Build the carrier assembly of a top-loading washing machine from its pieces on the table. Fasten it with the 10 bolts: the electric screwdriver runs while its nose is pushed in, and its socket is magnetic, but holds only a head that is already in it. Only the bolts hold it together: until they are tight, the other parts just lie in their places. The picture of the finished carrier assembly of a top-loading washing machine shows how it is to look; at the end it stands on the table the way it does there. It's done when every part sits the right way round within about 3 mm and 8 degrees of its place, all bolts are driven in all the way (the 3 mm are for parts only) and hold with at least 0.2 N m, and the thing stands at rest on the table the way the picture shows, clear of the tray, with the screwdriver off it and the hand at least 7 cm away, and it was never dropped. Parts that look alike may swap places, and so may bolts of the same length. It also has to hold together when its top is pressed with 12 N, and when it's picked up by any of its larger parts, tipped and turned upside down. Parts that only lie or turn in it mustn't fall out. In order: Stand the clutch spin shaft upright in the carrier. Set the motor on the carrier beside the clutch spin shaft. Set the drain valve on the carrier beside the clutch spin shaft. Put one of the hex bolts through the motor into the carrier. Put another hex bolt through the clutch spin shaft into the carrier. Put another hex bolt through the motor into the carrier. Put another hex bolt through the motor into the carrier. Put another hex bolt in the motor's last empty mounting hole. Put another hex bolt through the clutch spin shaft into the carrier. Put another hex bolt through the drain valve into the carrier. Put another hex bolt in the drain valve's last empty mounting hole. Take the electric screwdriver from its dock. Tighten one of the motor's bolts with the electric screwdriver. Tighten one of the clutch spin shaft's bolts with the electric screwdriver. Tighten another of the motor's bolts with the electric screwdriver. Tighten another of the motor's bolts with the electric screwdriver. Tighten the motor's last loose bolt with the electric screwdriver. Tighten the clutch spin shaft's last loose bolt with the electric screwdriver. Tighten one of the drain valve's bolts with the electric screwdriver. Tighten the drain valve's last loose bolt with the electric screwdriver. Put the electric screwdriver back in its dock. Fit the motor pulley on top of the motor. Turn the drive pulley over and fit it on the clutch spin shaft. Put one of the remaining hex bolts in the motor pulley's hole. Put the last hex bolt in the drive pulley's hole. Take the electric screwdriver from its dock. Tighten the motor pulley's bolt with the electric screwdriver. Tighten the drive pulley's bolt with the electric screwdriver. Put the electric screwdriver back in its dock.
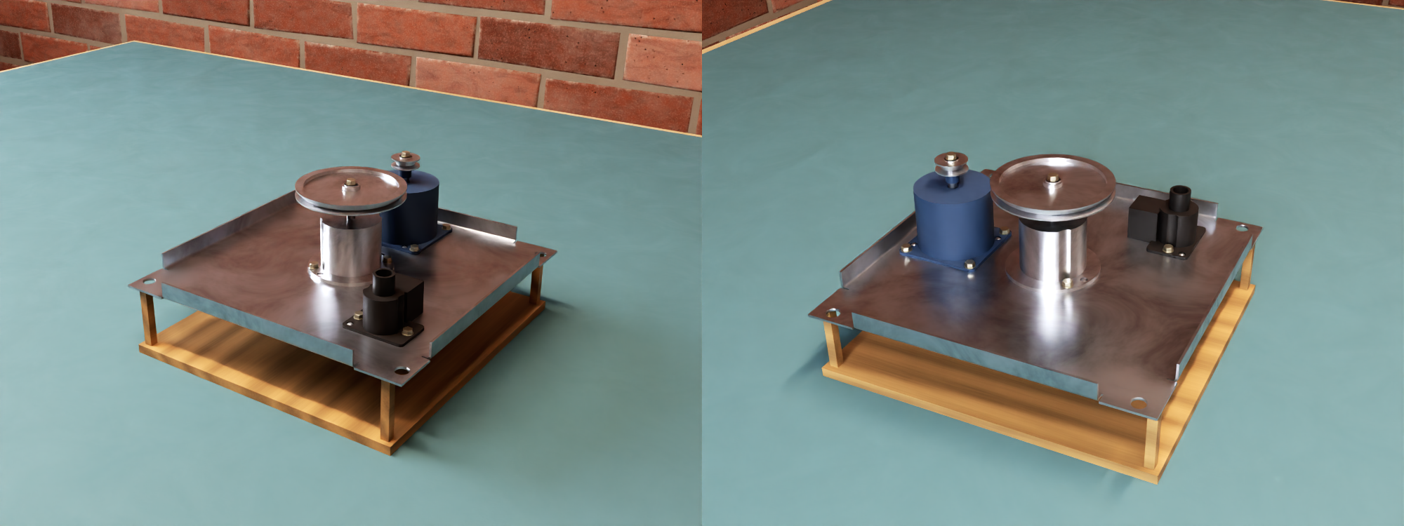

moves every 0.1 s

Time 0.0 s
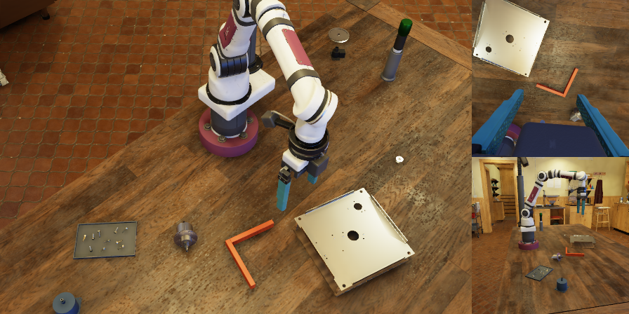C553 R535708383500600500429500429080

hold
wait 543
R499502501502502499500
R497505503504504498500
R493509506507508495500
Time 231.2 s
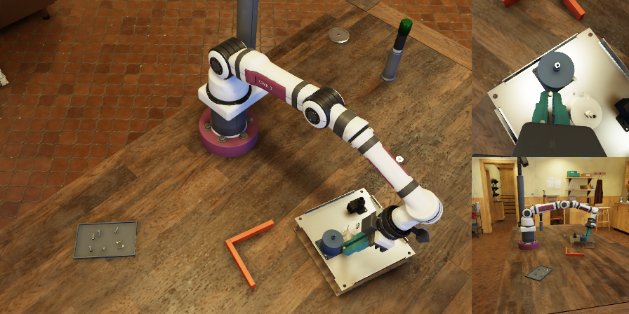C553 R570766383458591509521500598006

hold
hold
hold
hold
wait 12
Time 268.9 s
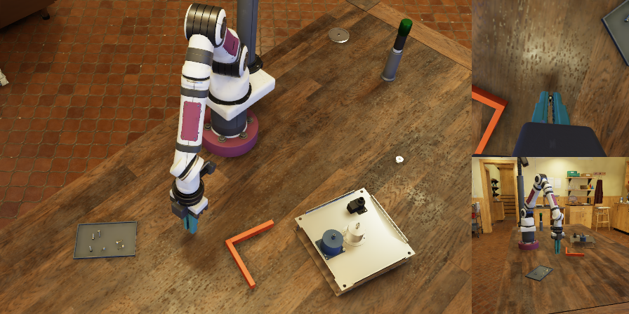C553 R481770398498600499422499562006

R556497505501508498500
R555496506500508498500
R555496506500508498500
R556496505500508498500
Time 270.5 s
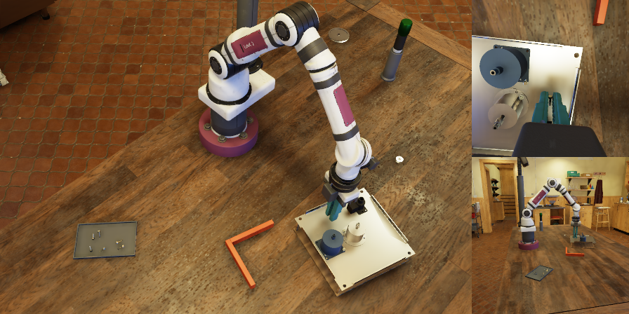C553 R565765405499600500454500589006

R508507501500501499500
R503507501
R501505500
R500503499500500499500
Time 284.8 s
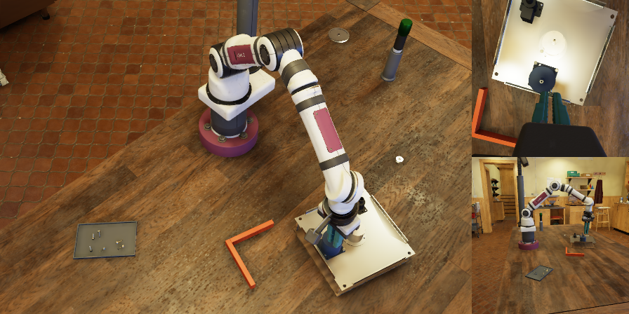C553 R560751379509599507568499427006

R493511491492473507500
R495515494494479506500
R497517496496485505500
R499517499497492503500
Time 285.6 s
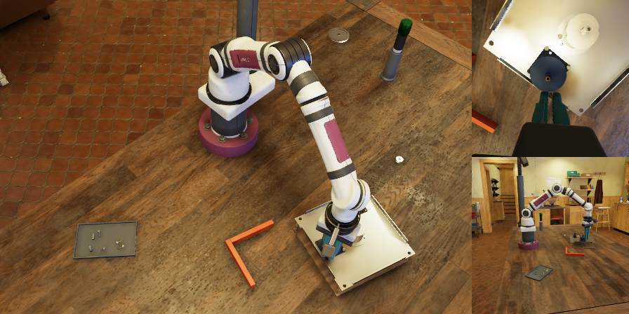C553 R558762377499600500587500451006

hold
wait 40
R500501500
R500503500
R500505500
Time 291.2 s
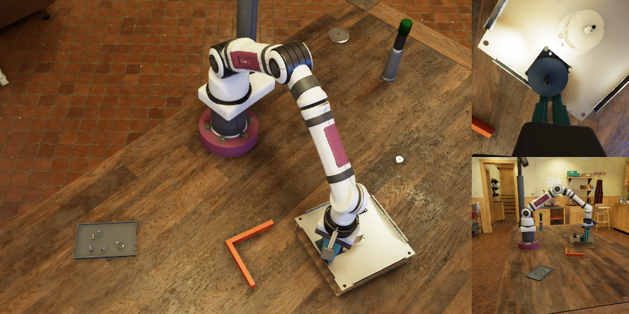C553 R558765377500600500587500450006

hold
hold
hold
hold
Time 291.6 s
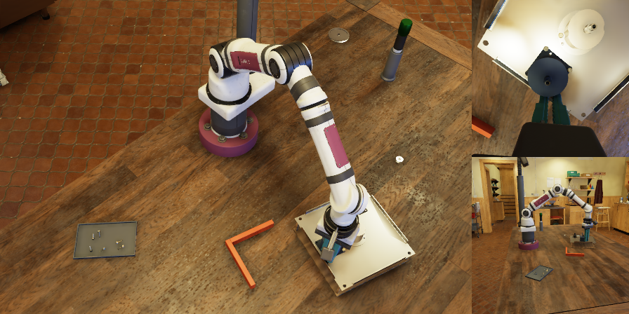C553 R558765377500600500587500450006

hold
hold
hold
hold
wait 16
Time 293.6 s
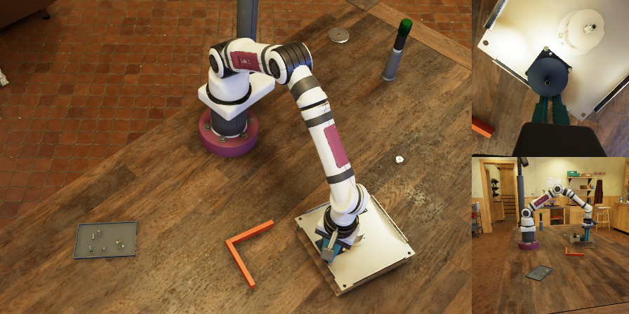C553 R558765377500600500587500450006

hold
hold
hold
hold
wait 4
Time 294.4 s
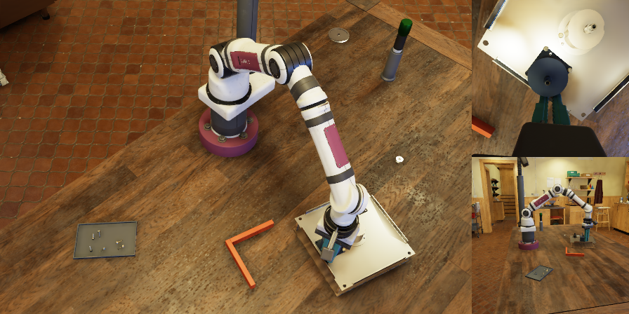C553 R558765377500600500587500450006

hold
hold
hold
hold
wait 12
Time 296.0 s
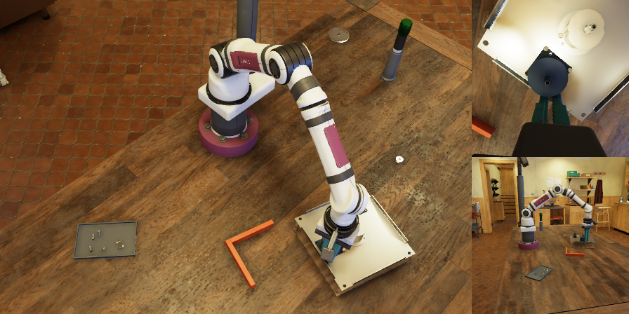C553 R558765377500600500587500450006

hold
hold
hold
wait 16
R500500500500500500504
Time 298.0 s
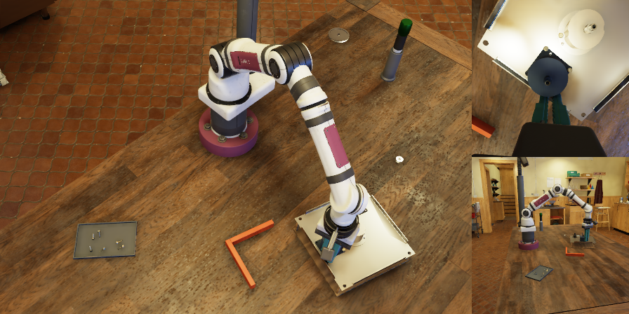C553 R558765377500600500587500450006

hold
hold
hold
hold
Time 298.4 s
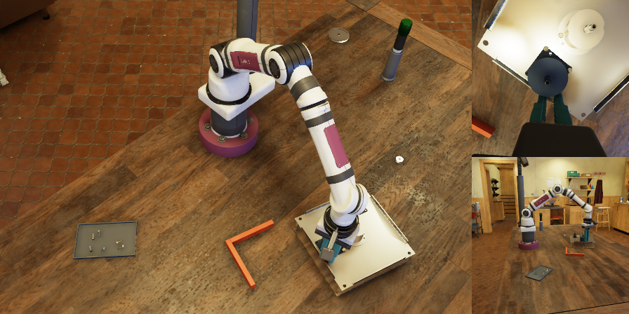C553 R558765377500600500587500450010

R500498500
R500496500
R498493499500502500500
R493490499500504500500
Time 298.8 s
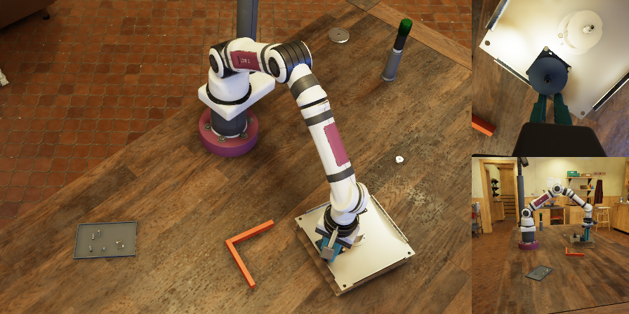C553 R558764377500600500586500449010

R485490500500506500500
R477492502500510500500
R468496502500515500500
R460500503500518500500
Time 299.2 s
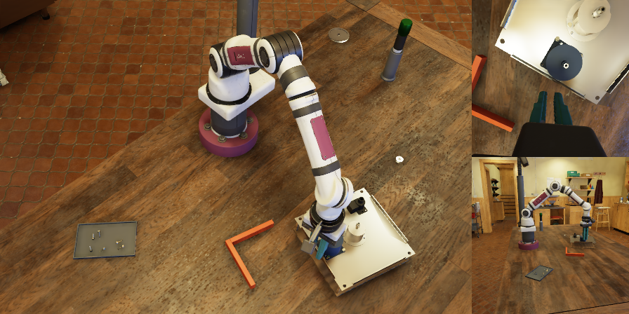C553 R549761377500600499578499437010

R453502504501521501500
R449503504501523501500
R448504504500523501500
R448505504500523501500
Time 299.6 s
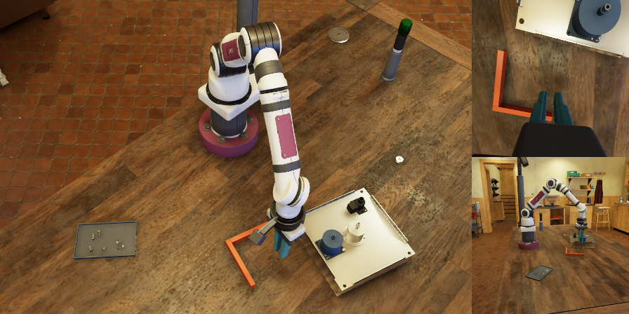C553 R529762379501600500555499416010

R449505504501523501500
R449505504501523501500
R450505504500523501500
R449505504500523502500
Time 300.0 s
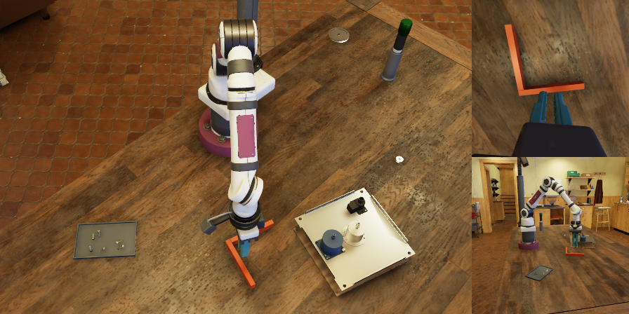C553 R508764380501600500524500403010

R449505504500523502500
R448506503500523501500
R448506504500523501500
R448506505501524501500
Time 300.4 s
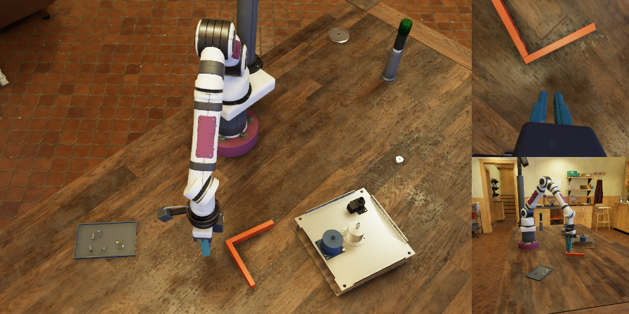C553 R486766382501600500491500400010

R447506505501524501500
R447507504500523502500
R447506503500523502500
R447505503500523501500
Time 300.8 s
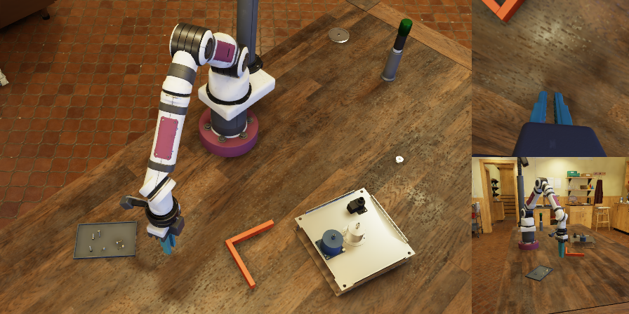C553 R464769384501600500458500409010

R447505504500523501500
R447506504500523502500
R447506504500523502500
R447506504500523501500
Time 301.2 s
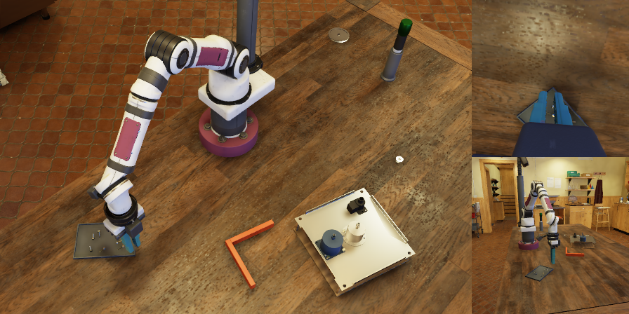C553 R443771385501600500431500428010

R450506504500522501500
R455507504500520501500
R461508503500517501500
R469509502500513501500
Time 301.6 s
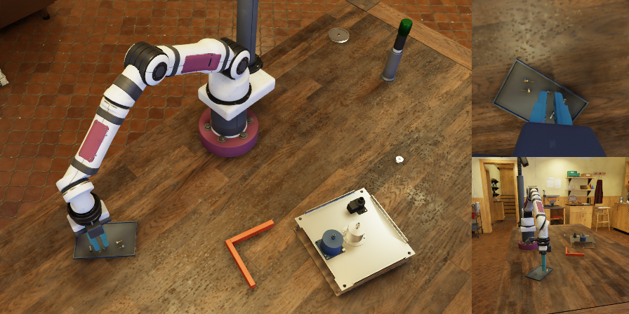C553 R424773387501600500413501451010

R479509501500509502500
R488508500500505502500
R494506500500502501500
R498505500
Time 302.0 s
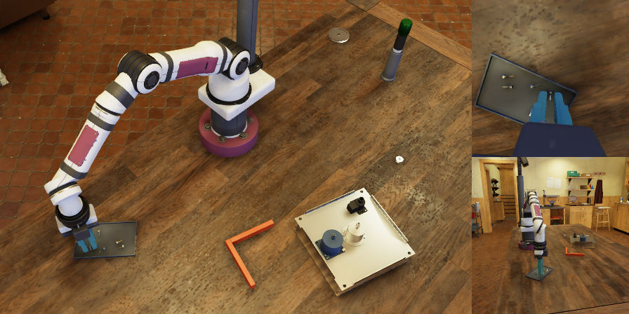C553 R418777387500600500409500459010

hold
hold
hold
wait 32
R500501500500499500500
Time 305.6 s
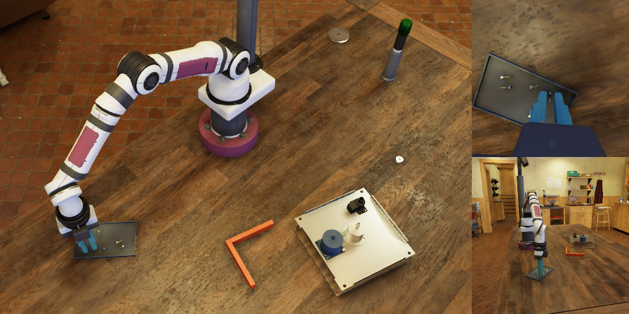C553 R418777387500600500409500459010

R500503500500497500500
R500504500500496500500
R500505500500496500500
R500505500500497499500
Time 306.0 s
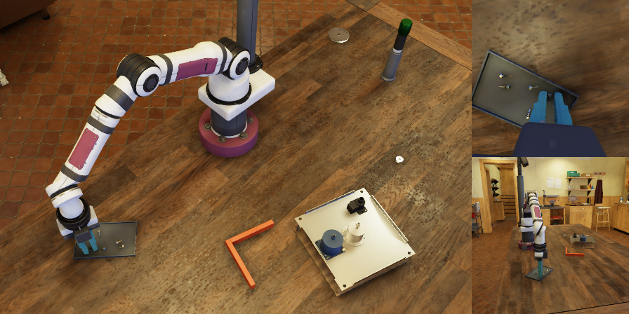C553 R418779387500600500411500454010

R500504500
hold
hold
R500501500500500501497
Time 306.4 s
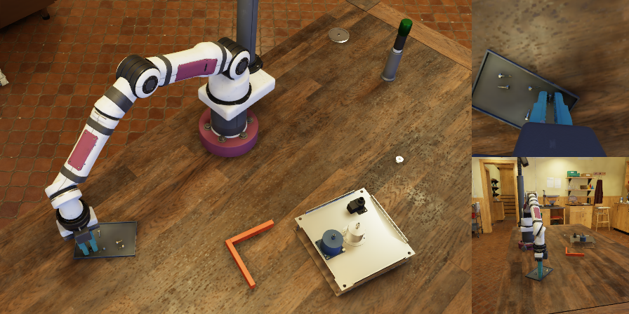C553 R418780387501600500412501453010

R500501500500500500497
R500501500500500500497
hold
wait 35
R500500501
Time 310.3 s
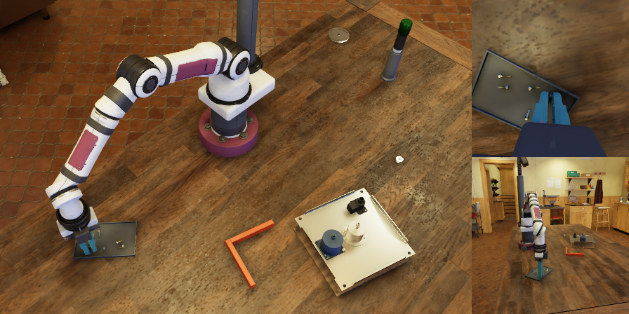C553 R418780387500600500412500453006

R500497500
R502494500
R506491501500502500500
R513489502500504500500
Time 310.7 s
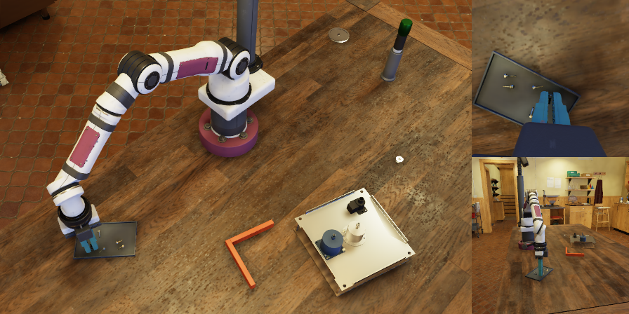C553 R419778387500600500411500454006

R522488502500507500500
R532488503500510500500
R541490504500513499500
R548493505500514499500
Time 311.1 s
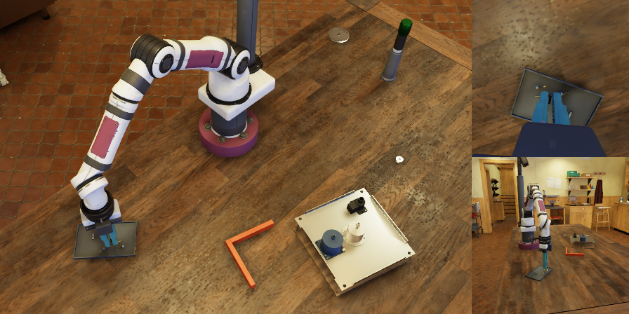C553 R434773389500600499405499469006

R553495507501515499500
R555496507501516499500
R555495507501517499500
R554494508500517499500
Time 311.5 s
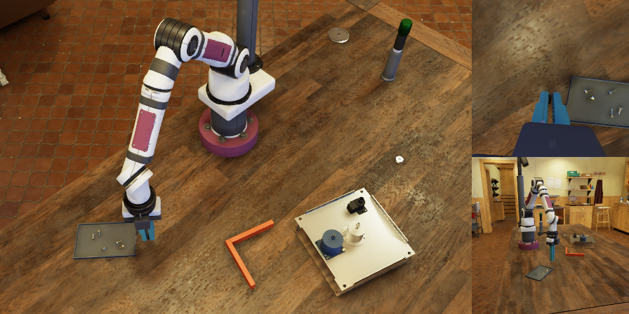C553 R456771392499600500400499492006

R554493508500517499500
R553493507501517498500
R554494505501516498500
R555495505500516498500
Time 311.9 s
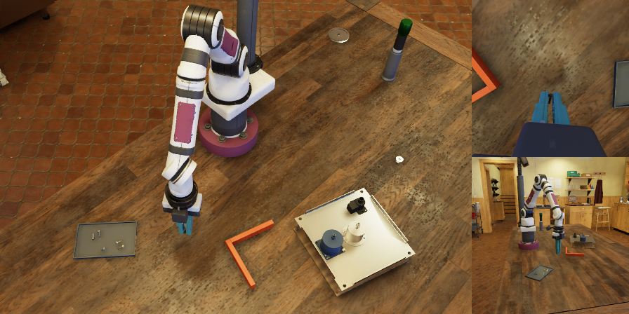C553 R479768395499600500401499516006

R557495506500517499500
R556495507500517499500
R556495507500517498500
R556495508500517498500
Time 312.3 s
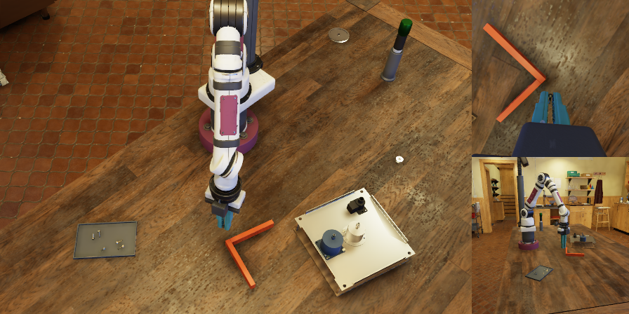C553 R502766398499600500408499540006

R556495508501516498500
R555495507501516498500
R554495506500517498500
R554496505500517498500
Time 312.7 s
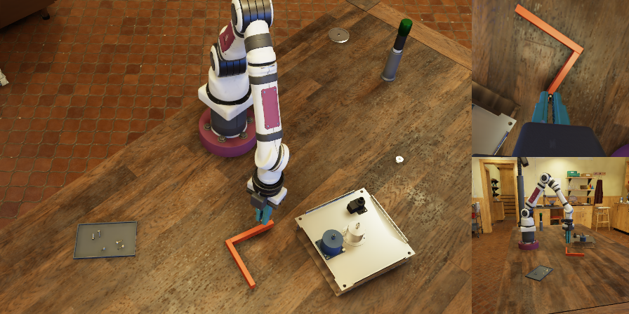C553 R524764401499600500420499560006

R554498505500516498500
R554500505500516498500
R555500506500517498500
R554500506500517498500
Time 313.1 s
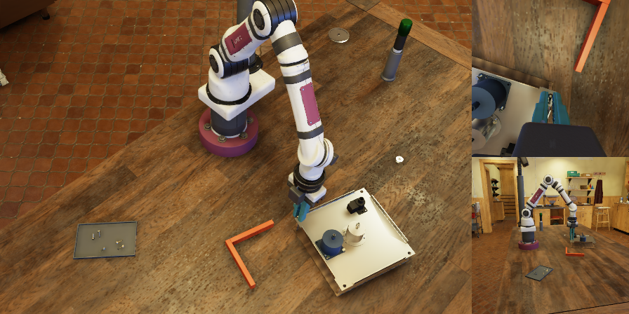C553 R547763403499600500437500577006

R551500506501515499500
R547502505500513499500
R537505504500511498500
R527507503500508498500
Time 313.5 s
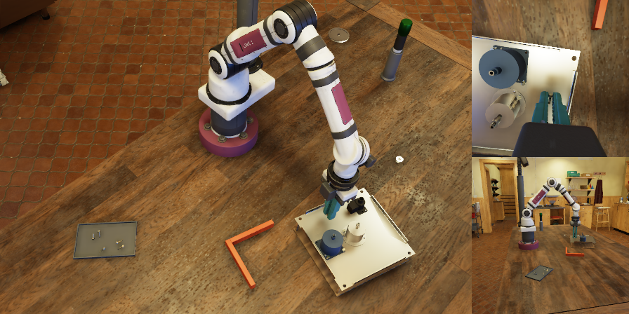C553 R564765406499600500451500587006

R517508502500505498500
R509509501
R504508500500501499500
R502506499
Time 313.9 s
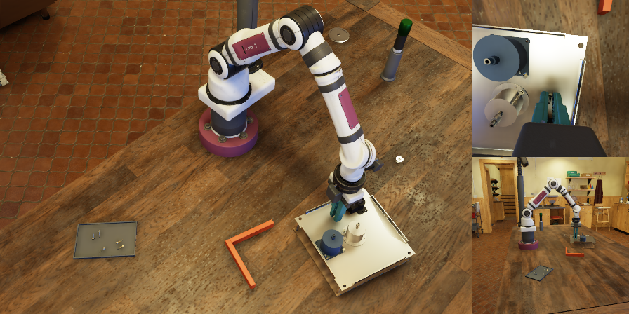C553 R567768406500600500455500589006

hold
R500502500
hold
R500500500500500500507
hold
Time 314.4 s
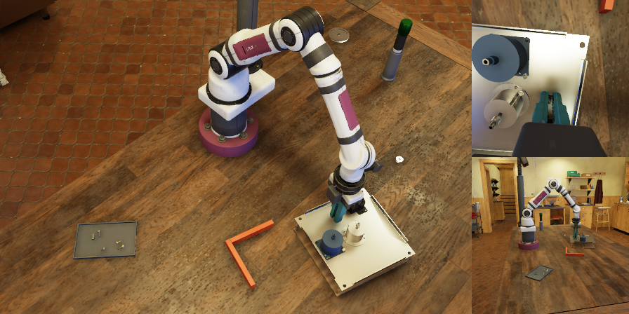C553 R567769406500600500455500589007

hold
hold
R500500500501500498500
R500499500503500494500
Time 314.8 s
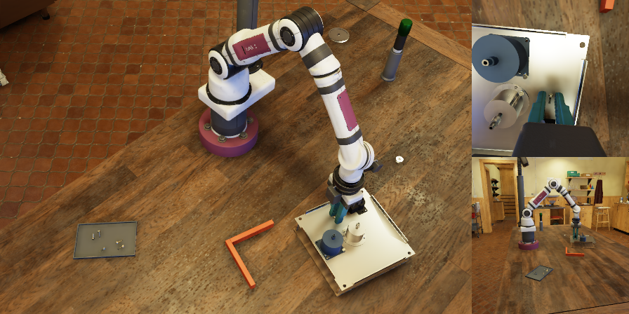C553 R567769406501600501455500589013

R501498500506500488500
R501497501510500481500
R501496501514500474500
R501496500515500470500
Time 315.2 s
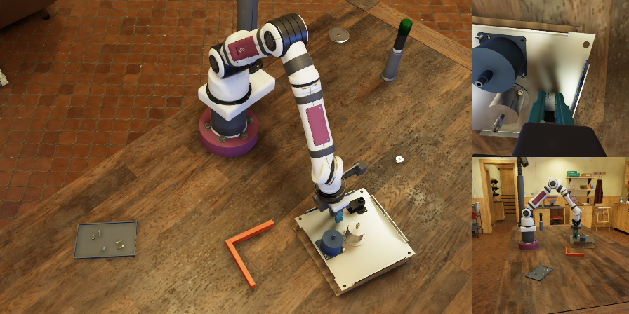C553 R568767406532593517455499589013

R501497499516500468500
R501497499516500468500
R501497499515500468500
R501498499515500467500
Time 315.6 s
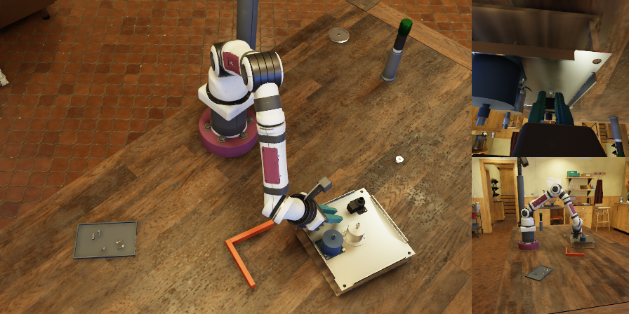C553 R568766406568564535455500589013

R500499500515500468500
R498499500515500469500
R498499500514500473500
R498500501510500480500
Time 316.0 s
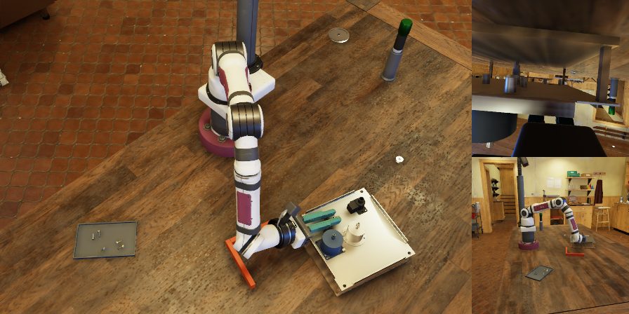C553 R568765405587523544455500589013

R499500501506500488500
hold
R500501501501500499500
hold
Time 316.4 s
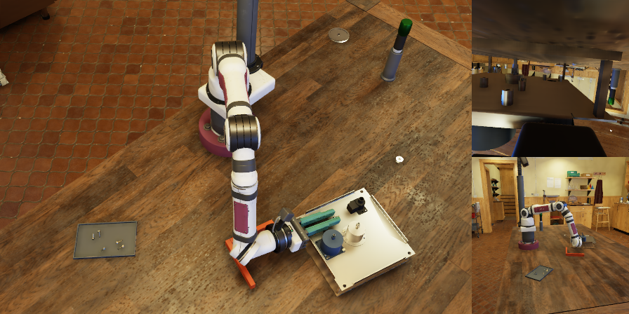C553 R567765406588515545455500589013

hold
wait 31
R500500500500502500500
R500501500500504500500
R500502501500504500500
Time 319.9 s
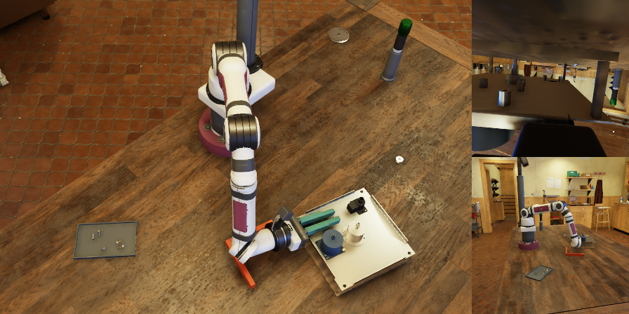C553 R567765406589515542457500590013

R500502501500503500500
R500502500500502500500
hold
hold
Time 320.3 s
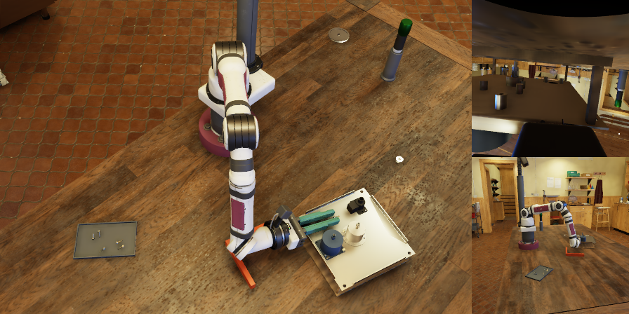C553 R567766406591515539460500592013

R500500501500500500495
hold
R500500500
R500500500500500500497
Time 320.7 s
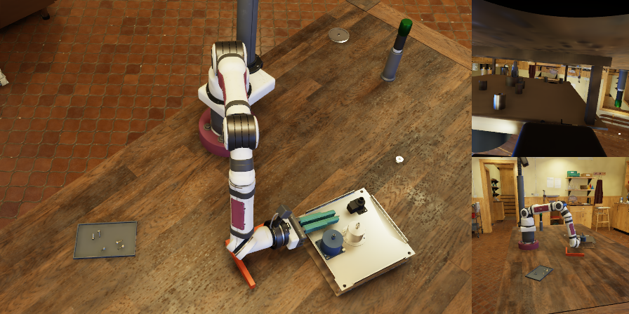C553 R567766406591515539460500592006

hold
hold
hold
hold
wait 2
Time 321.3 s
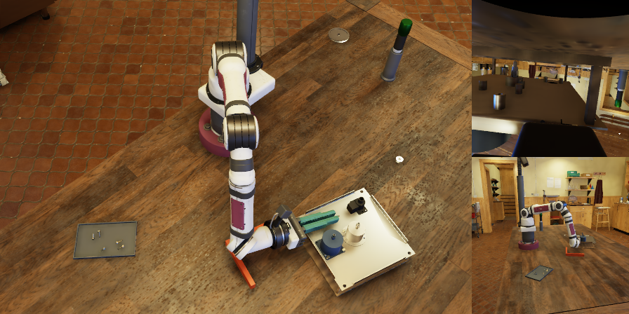C553 R567766406591515539461500592006

hold
hold
hold
hold
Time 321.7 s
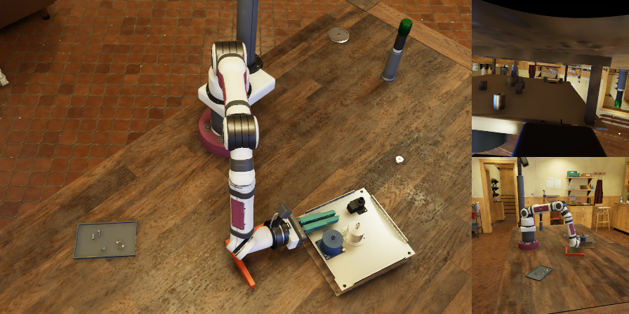C553 R567766406591515539461500592006

hold
hold
hold
hold
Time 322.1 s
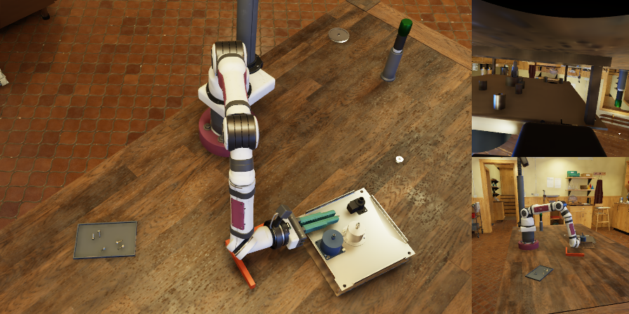C553 R567766406591515539461500592006

hold
hold
hold
hold
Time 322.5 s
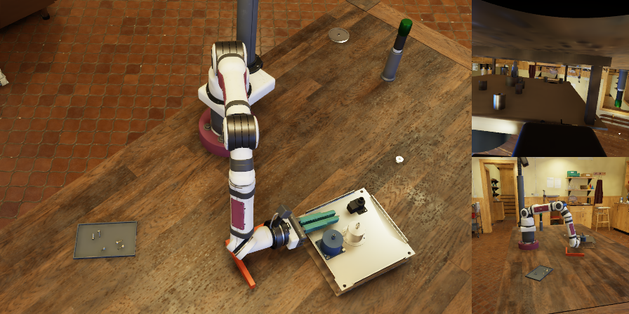C553 R567766406591515539461500592006

hold
hold
hold
hold
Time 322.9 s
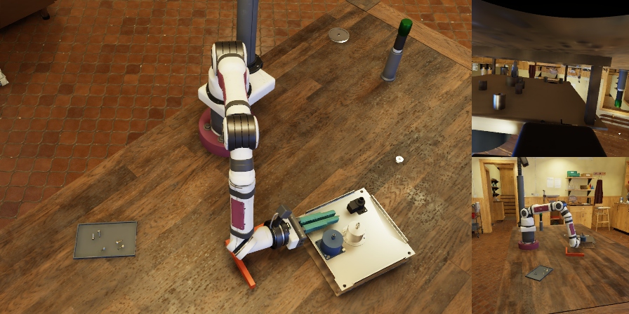C553 R567766406591515539461500592006

hold
R500499500
R500497500
R499494499497499500500
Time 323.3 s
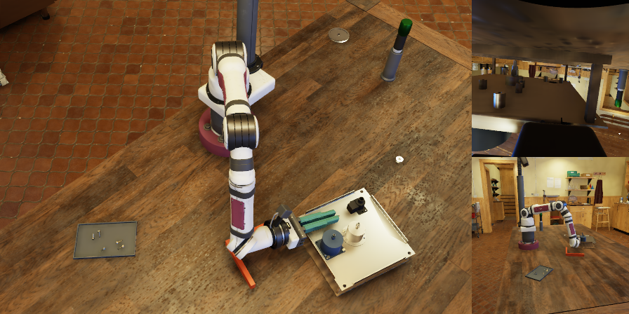C553 R567766406591515539461500592006

R499492499493498501500
R498492498487497502500
R498492497481495502500
R496494495475492503500
